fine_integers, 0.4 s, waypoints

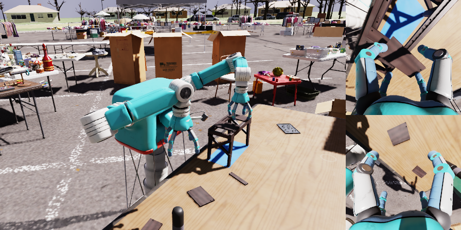R 384 -288 278, -1 0 -100, 0 -100 0, 124, tips 0 -69 123, 69 0 123, 0 69 123, -69 0 123. L 429 182 246, 0 0 -100, 14 99 0, 80, tips 0 47 123, 50 0 123, 0 -46 123, -50 0 123. Base. Camera 825 -938 722, -55 75 -38, 81 58 -2
38404,-28807,27791,-31409,-24,125,12391,0,-6872,12310,6864,0,12295,0,6859,12305,-6864,0,12294,42875,18161,24618,2179,31300,46,7960,0,4650,12299,5013,0,12327,0,-4650,12277,-4988,0,12328,0,0,0

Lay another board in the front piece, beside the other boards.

38417,-28798,27811,-31405,-25,120,12375,0,-6865,12313,6857,0,12301,0,6852,12311,-6858,0,12300,39190,11234,24098,768,31392,-1,8059,0,4661,12297,923,0,11225,0,-4684,12278,-895,0,11223,14,0,0
